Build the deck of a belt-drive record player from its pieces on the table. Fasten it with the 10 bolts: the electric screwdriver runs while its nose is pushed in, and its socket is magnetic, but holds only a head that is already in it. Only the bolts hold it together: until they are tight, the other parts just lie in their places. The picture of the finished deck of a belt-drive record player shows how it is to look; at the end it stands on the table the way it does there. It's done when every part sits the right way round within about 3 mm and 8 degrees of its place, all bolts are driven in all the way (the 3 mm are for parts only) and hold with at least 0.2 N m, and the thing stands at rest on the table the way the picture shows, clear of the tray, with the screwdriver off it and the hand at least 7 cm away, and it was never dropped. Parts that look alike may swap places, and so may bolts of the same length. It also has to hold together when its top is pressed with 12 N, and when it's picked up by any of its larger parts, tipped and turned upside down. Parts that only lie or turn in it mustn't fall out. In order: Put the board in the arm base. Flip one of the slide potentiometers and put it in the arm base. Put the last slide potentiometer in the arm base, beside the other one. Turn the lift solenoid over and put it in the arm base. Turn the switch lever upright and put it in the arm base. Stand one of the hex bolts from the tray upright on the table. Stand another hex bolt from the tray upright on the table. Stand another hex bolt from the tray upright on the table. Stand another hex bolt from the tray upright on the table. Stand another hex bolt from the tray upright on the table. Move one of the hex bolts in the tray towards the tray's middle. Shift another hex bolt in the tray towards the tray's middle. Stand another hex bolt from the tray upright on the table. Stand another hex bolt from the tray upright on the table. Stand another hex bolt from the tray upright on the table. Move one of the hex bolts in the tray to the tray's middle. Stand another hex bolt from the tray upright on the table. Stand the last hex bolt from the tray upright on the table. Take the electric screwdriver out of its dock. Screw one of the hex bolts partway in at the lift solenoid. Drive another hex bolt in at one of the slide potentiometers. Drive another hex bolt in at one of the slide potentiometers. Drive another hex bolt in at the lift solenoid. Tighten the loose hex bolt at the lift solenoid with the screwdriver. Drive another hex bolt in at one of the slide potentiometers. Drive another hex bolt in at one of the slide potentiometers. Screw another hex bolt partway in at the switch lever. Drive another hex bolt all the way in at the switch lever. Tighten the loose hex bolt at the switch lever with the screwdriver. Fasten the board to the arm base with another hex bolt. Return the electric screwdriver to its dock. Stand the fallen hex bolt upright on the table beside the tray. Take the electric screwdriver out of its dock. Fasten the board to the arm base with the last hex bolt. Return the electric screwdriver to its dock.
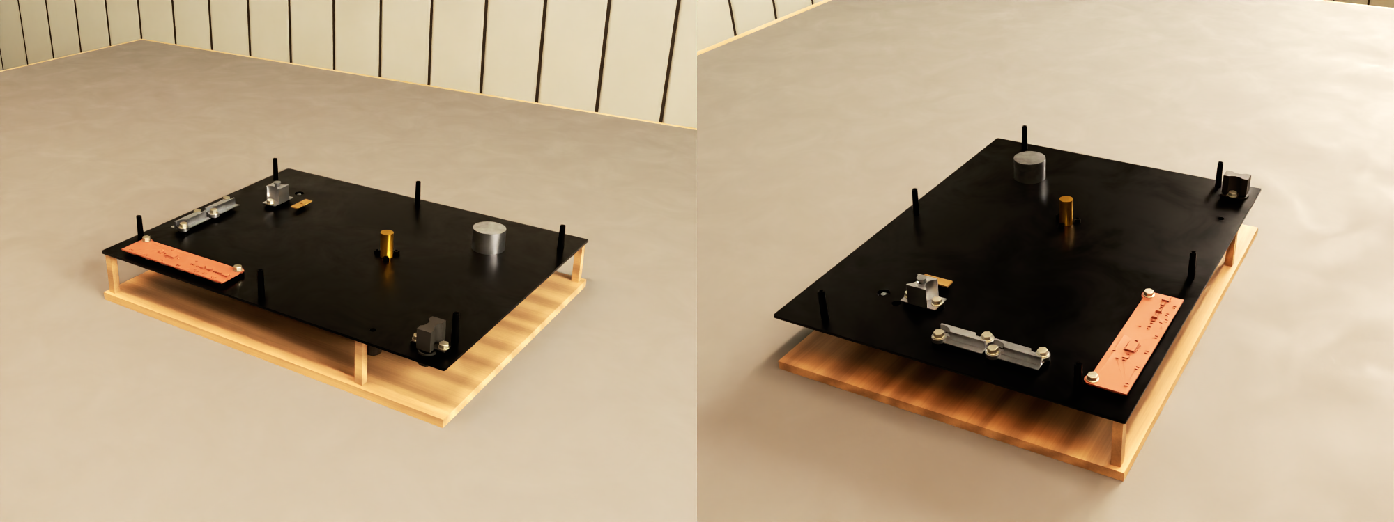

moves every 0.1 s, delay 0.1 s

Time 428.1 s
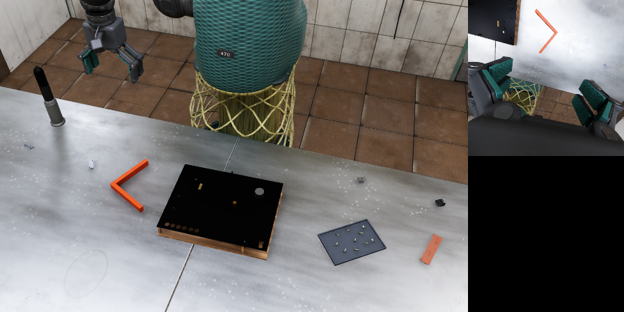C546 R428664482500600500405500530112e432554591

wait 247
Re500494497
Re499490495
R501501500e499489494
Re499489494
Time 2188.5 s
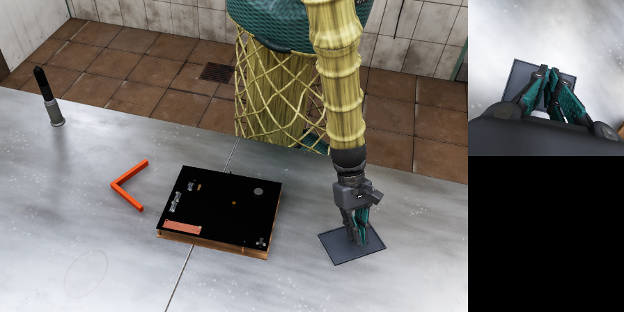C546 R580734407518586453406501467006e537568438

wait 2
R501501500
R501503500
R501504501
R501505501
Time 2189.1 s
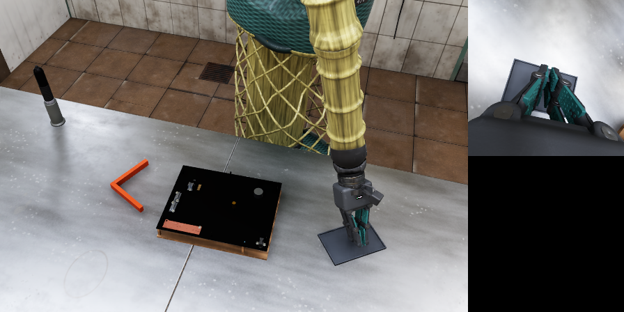C546 R580735407518586453406501467006e537569438

R500505501
R500505500
R500504500
R500503500
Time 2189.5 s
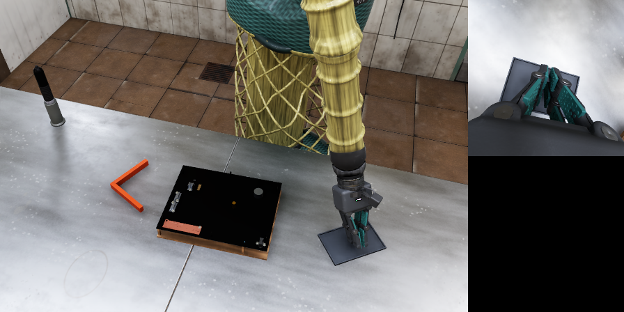C546 R580737407518587453406501467006e538571437

R500503500
R500502501
R500502501
R500502500
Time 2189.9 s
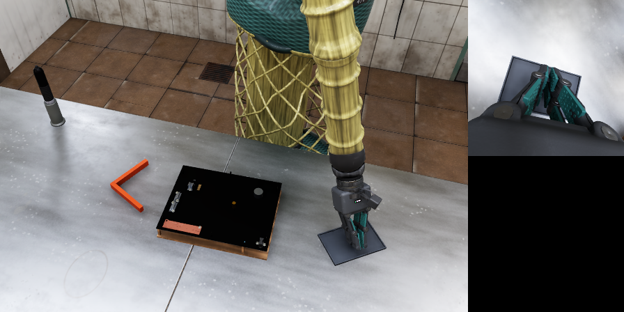C546 R580739408518587453406501467006e538573436

R500502500
R501502500
R500503500
R500500500
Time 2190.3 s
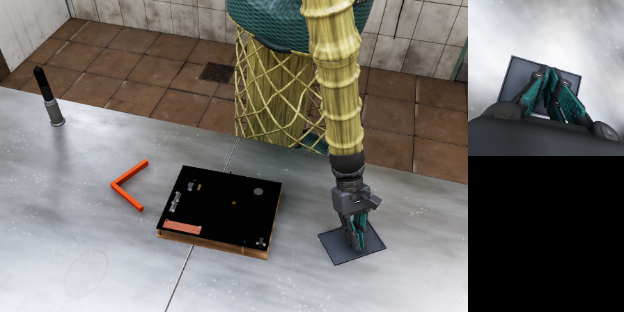C546 R580739407518586453406501467006e538573436

hold
hold
hold
hold
hold
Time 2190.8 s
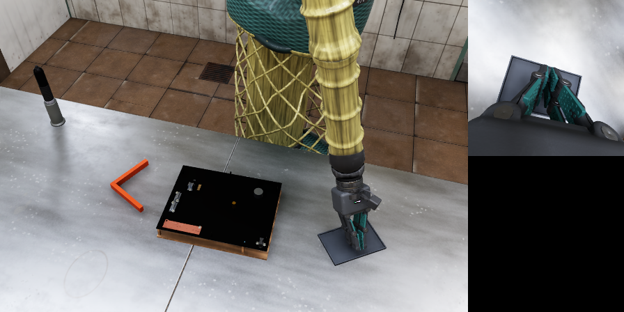C546 R580739407518586453406501467006e538573436

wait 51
R501499500500500501505
R500499501
R500499501500500500500
hold
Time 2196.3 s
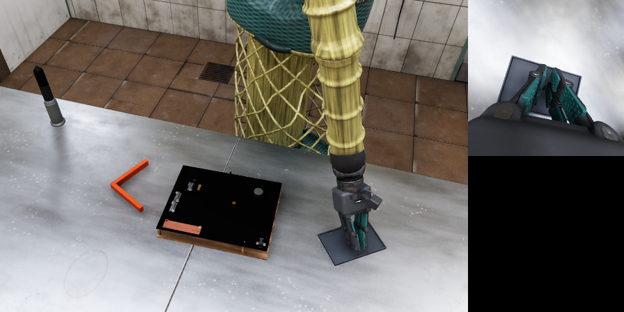C546 R580739407517587453406500467011e539573436

R500498500
R500496500
R501492500
R501487500
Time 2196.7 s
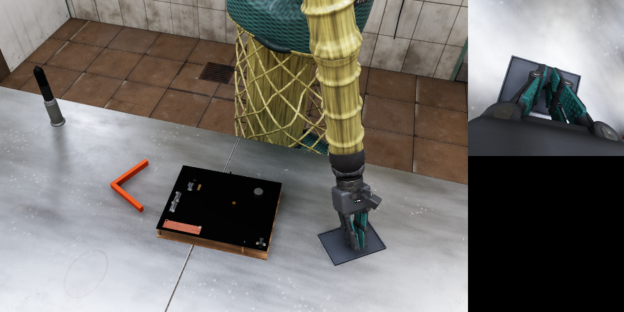C546 R580738407517587453406501467011e538572436

R500486500500501499500
R500489501501504497500
R500492501502507494503
R500494501502511491500
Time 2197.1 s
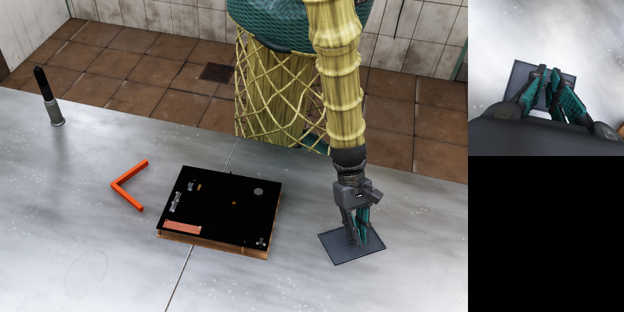C546 R580733408518586453405503469011e536568438

R499496502503513489500
R500496502503514488500
R500496502503514488504
R501497502503514487500
